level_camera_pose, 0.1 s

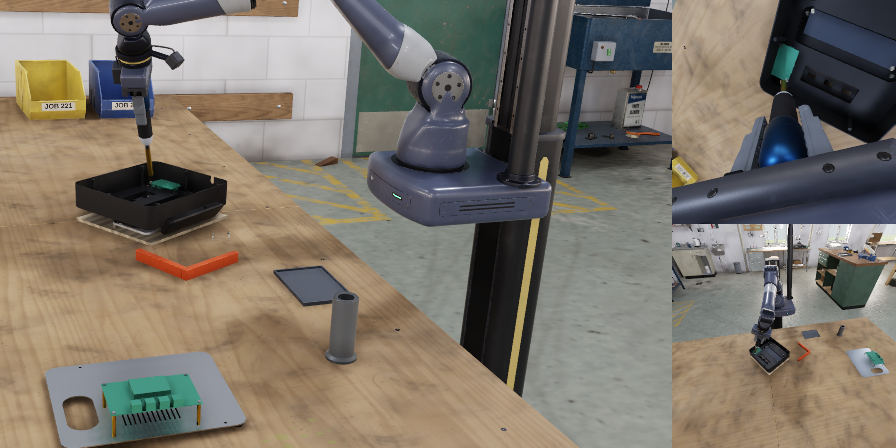R -357 455 1870, 4 93 37, 8 36 -93, 35. Base. Camera 664, 3 33 94, 100 -8 0
R411614717504593537508536407035 B500500500

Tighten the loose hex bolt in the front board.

R411609722503597525507525403000
